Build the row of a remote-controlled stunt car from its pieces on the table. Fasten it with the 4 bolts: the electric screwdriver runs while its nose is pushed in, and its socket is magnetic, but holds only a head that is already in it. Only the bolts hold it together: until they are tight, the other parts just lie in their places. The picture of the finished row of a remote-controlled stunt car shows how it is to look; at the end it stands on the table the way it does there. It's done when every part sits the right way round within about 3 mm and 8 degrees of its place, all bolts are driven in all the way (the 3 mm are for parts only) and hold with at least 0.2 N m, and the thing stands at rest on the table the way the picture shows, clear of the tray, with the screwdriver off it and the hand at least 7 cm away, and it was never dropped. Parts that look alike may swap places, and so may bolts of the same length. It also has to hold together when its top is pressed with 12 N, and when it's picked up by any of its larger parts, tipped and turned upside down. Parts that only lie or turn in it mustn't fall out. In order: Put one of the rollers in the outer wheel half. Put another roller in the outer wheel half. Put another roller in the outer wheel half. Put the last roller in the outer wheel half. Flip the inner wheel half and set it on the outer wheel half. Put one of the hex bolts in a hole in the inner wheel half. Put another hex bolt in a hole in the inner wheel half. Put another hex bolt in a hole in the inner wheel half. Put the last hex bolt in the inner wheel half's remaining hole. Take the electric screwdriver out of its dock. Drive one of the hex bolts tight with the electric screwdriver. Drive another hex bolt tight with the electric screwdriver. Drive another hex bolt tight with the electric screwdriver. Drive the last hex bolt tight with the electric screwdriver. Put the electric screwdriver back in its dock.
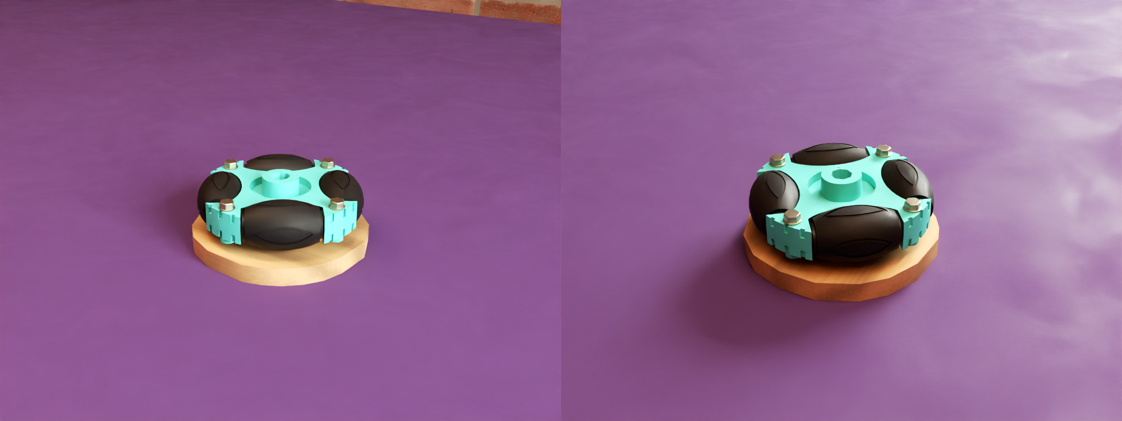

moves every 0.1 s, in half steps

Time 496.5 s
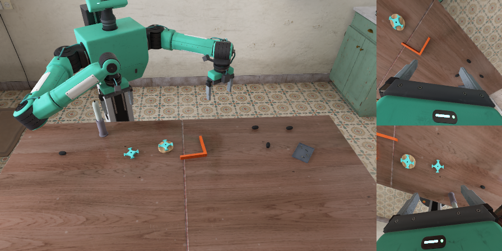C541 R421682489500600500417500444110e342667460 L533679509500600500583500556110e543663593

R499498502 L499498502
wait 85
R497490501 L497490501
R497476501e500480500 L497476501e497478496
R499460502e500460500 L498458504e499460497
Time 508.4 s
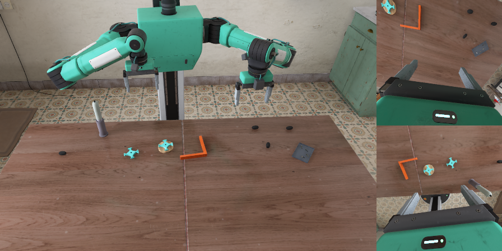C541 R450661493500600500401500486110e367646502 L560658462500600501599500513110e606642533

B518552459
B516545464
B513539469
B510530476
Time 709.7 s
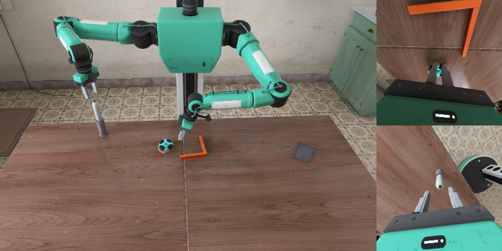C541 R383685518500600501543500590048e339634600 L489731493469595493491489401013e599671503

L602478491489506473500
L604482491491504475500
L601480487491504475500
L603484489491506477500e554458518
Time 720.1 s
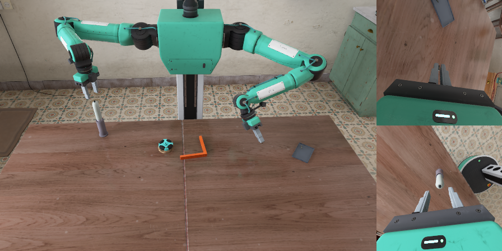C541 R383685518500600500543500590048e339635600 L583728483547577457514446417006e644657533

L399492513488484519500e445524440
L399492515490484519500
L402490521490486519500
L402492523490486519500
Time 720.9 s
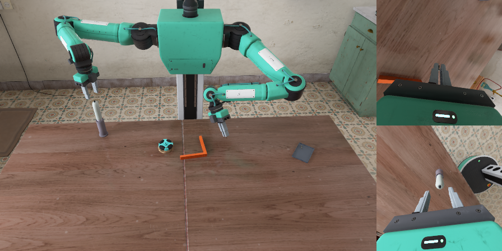C541 R383685518500600501543499590048e339633600 L544726489535582456545444431006e616670511

L401498515490484521500e404454436
L401504519492484521500e403458442
L403500515494484521500e402456450
L407500514494482521500e412482466
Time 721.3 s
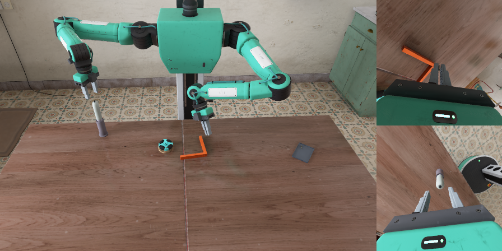C541 R383685518500600500543500590048e339634600 L522726492529584454561447441006e595660499

L407504516494482523500
L405508519494482523500e422520485
L405508517492482523500e416504485
L403504517493480525500
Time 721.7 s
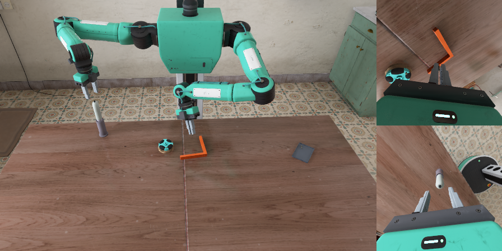C541 R383685518500600500543500590048e339634600 L500728496521586454577457454006e578662495

L403504517495478527500e427528498
L405508519495476529500
L407512518495476531500
L418516519495476531500
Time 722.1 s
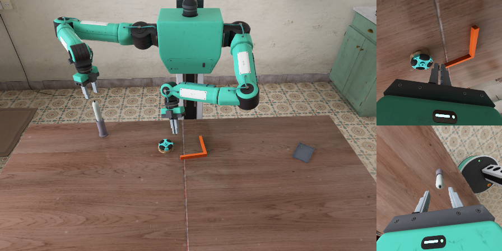C541 R383685518500600500543500590048e339635600 L480730499511588454592473470006e563670496

L429516516497476530500e457540515
L443520512497474530500
L457520509499474528500
L473522507499478526500
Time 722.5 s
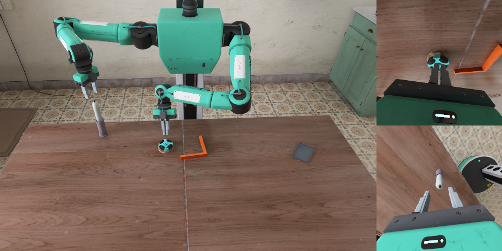C541 R383685518500600500543500590048e339635599 L469734501503589454599490487006e556679499

L486520504501482524500
L496520502500488514500
L500516502
L500510502
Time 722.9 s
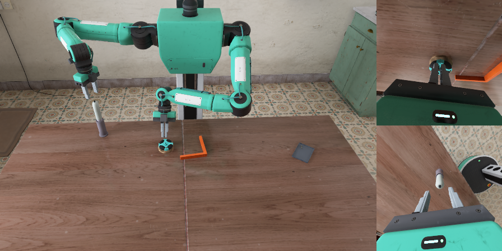C541 R383685518500600500543500590048e339635599 L467738502497589454600501496006e557685501

hold
hold
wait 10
L502498502500500502500
hold
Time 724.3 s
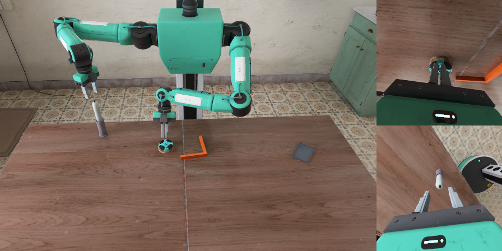C541 R383685518500600500543500590048e339635599 L467739502497589454600501496006e558685501

hold
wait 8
L504500502
L506502503
L506502503
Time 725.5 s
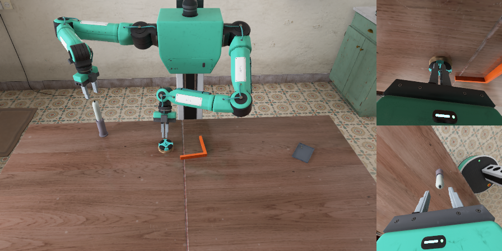C541 R383685518500600500543500590048e339635599 L467739502497589454600501496006e558685501

L504502502
hold
L500500502
L500500502
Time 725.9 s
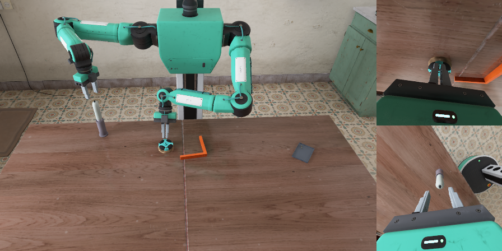C541 R383685518500600500543500590048e339635599 L468740502497589454600501496006e559686502

L502500502
L502500502
L502502502
hold
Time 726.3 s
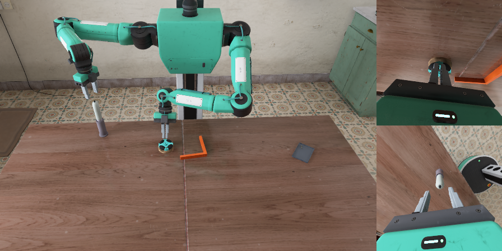C541 R383685518500600500543500590048e339635599 L468740502497589454600501496006e559686502

L502500502
hold
hold
hold
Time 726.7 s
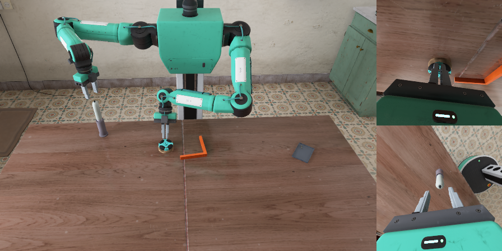C541 R383685518500600500543500590048e339635599 L468740502497589454600501496006e559686502

hold
hold
hold
hold
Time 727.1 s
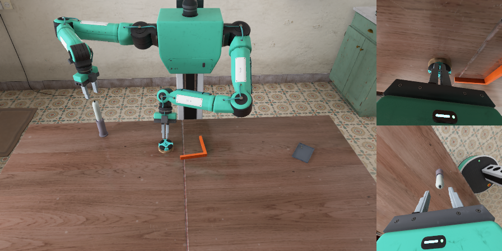C541 R383685518500600500543500590048e339635599 L468740502497589454600501496006e559686502

hold
hold
hold
hold
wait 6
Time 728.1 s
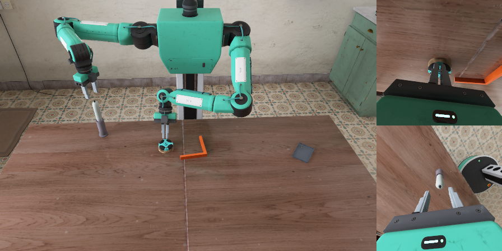C541 R383685518500600500543500590048e339635599 L468740502497589454600501496006e559686502

hold
hold
hold
hold
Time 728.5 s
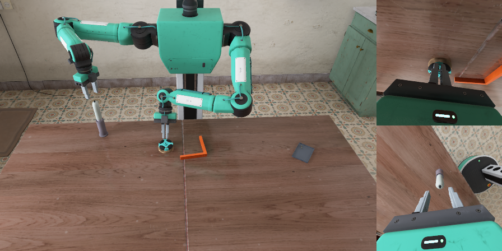C541 R383685518500600500543500590048e339635599 L468740502497589454600501496006e559686502

hold
hold
hold
hold
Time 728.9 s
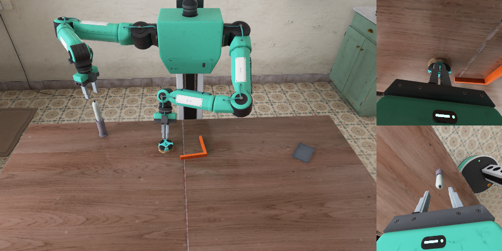C541 R383685518500600500543500590048e339635599 L468740502497589454600501496006e559686502

hold
hold
L502500502
L502502502
hold
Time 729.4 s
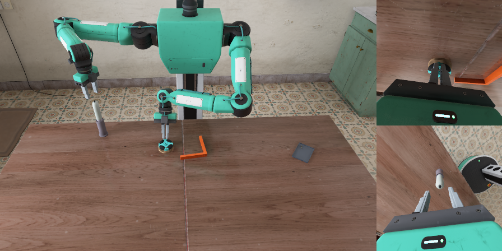C541 R383685518500600500543500590048e339635599 L468741502497589454600501496006e559686502

L502502500500500500514
L502500500500500500507
hold
hold
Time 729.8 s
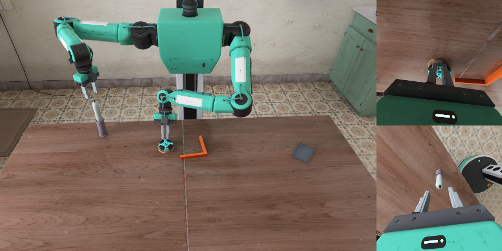C541 R383685518500600500543500590048e339635599 L468741502497589454600501495013e559686502

hold
hold
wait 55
L500494504
L501484508
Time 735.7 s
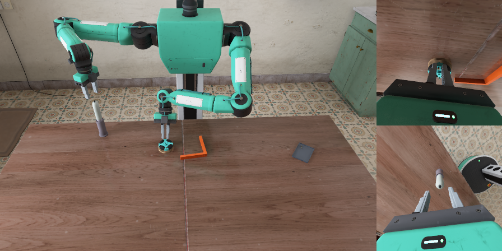C541 R383685518500600500543500590048e339635599 L468740502497589454600501496013e559686502

L504472514e495486494
L508462515504500500500
L520454514510500499500
L542450511516500498500
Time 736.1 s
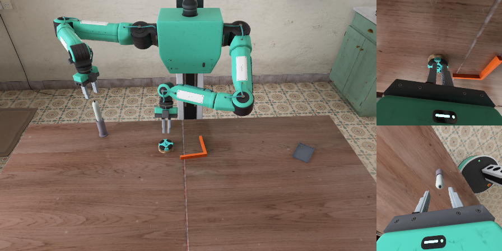C541 R383685518500600500543500590048e339634599 L470732505497591459600501495013e560683501

L561450507518500498500e559478489
L579454503520500498500
L591462500518500498500
L598470497516500498500
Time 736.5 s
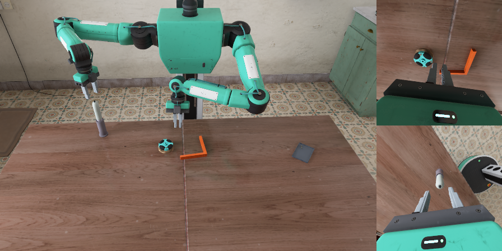C541 R383685518500600500543500590048e339635599 L487724505498596471600501495013e575680500

L602474497516500498500e606478512
L600480497514500498500
L600484495514500498500
L600486495514498498500
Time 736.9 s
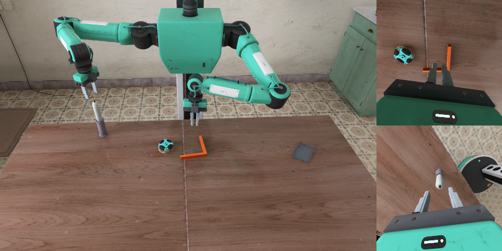C541 R383685518500600500543500590048e339634600 L508720504499598481600500495013e598676504

L600488493514498498500
L602490493512500499500e600472545
L602490493514500498500
L600490491514500498500
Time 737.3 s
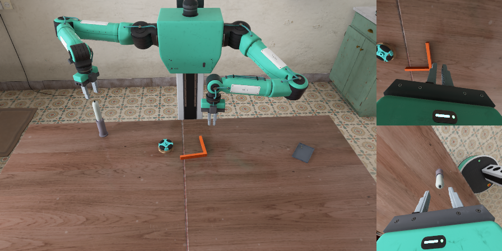C541 R383685518500600500543500590048e339634600 L526718502499599489600500496013e619671513

L591492490514500498500
L583494489512500499500
L567496491510500499500
L548500495508500499500
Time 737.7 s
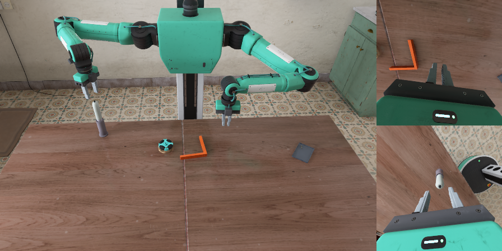C541 R383685518500600500543500590048e339634600 L543717500500600498600500495013e633666524

L530502497
L514500498
L506500501
hold
hold
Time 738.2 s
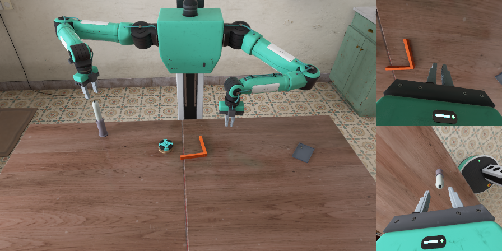C541 R383685518500600500543500590048e339634600 L547717499500600500600500495013e636666527

L500498502
hold
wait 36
B500494500
B500483500
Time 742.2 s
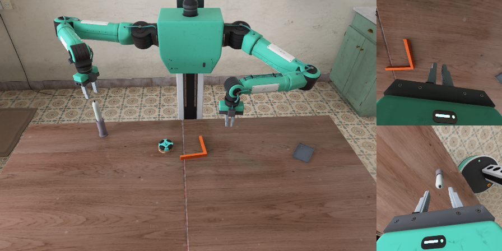C541 R383684518500600500543500590048e338634600 L547717499500600500600500495013e635666526

B500469500
B500457500
B500447500
B500440500
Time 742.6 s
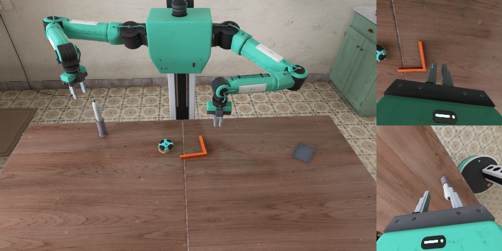C541 R366685518500600500543500590048e321634600 L530717499500600500600500495013e618666526

B500436500
B500435500
B500439500
B500442500
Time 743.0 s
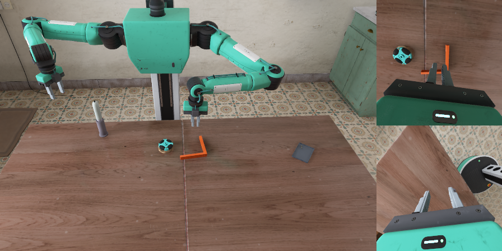C541 R339685518500600500543500590048e295634600 L503717499500600500600500495013e592666527

B500451500
B500462500
B500475500
B500488500
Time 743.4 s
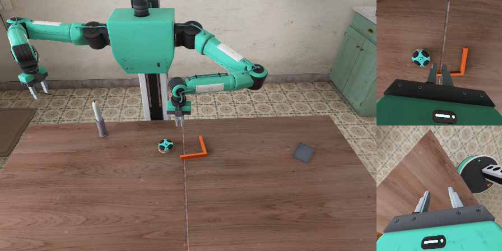C541 R322685518500600500543500590048e278635600 L486717499501600500600499495013e575666527

hold
hold
hold
hold
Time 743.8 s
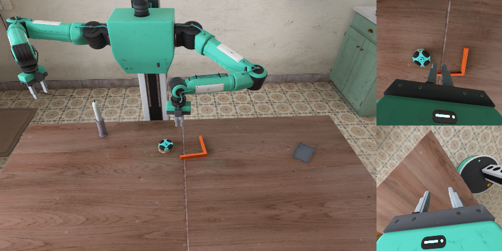C541 R322684518500600500543500590048e278634600 L486717499500600500600500496013e575666527

hold
hold
hold
hold
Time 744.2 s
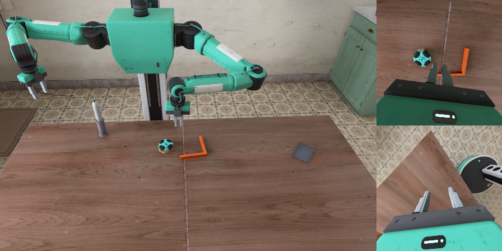C541 R322685518500600500543500590048e278634600 L486717499500600500600500495013e574666527

hold
hold
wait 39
L502500500
L503504492498502502500
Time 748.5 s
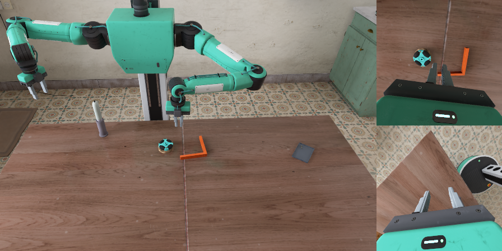C541 R322685518500600500543500590048e278634600 L486717499500600500600500495013e574666527

L506510479494504505500
L512516466489506507500
L519522452485508510500
L529528436481512510500
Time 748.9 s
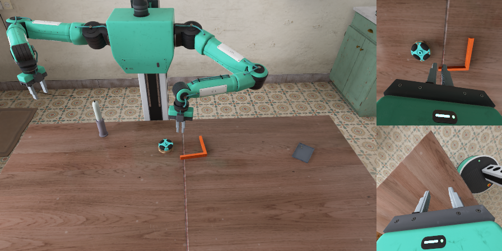C541 R322685518500600500543500590048e278634600 L488721491494600492599505490013e577667530

L542532423475516509500
L557536413470520505500
L576536403464526500500
L597538399459530492500e532506553
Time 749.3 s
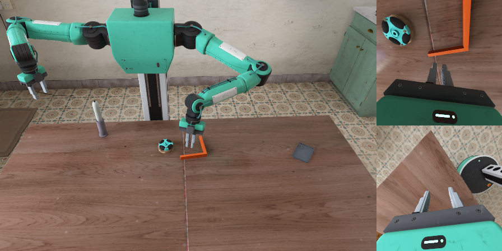C541 R322685518500600500543500590048e278634600 L501729471489595472596503473013e583667538

L618536400454534483500
L639534406451540475500
L658526414452544463500e535494565
L677520428452550451500
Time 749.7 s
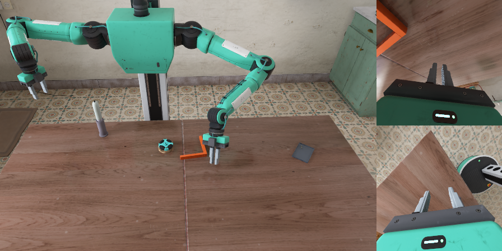C541 R322685518500600500543500590048e278634600 L531736452495583445582471450013e590667551

L685514447455554441500e532488571
L691508467460558432500
L692502489465560423500
L690494509473564417500e526472568
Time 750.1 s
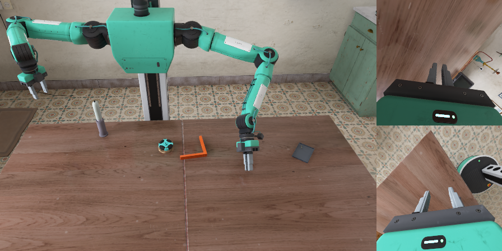C541 R322685518500600500543500590048e278634600 L565738446503567426539431439013e596662565

L680492530480566412500
L666490546486566411500
L653490559494566412500
L634490570501564417500
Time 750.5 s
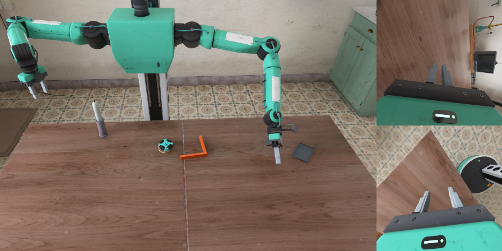C541 R322684518500600500543500590048e278634600 L604736456503557418453428449013e601654578

L623488577505562421500
L612490586510560426500
L596490586511556436500
L586488583514552444500
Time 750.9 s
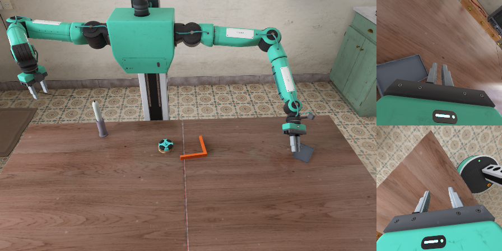C541 R322684518500600500543500590048e278634600 L624735471499561421411463473013e602646587

L571490577515544452500
L560490570514538460500
L549492561513532468500
L535492546510524479500
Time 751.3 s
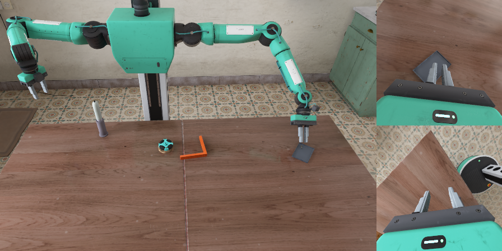C541 R322684518500600500543500590048e278634600 L639733486496570429400495500013e602640591

L524494534508516485500
L510496517
L501498506
L498498502500500500500
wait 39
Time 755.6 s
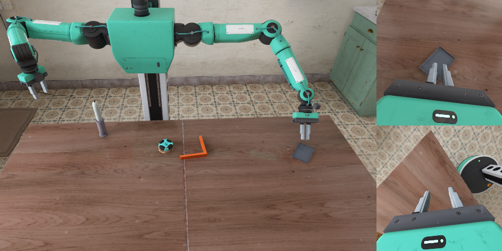C541 R322684518500600500543500590048e278634600 L641732489496572431400499505013e602638592

L500502502500500498503
L500522504
L499542506500500500496
L498548504
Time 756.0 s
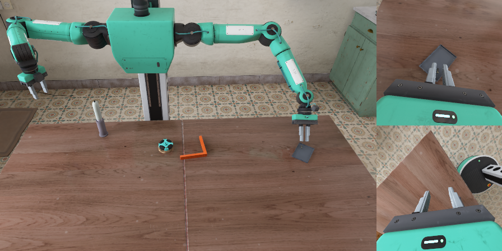C541 R322684518500600500543500590048e278634600 L641737490496572431400500506012e602641590

L500538502
L498520502
L500504502
hold
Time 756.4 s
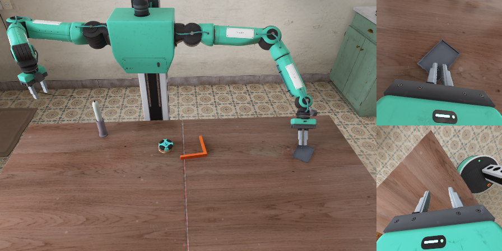C541 R322684518500600500543500590048e278634600 L641743490496572431400500505012e602644588

hold
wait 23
L498500502
L498502502500498500500
L496506502500496500500
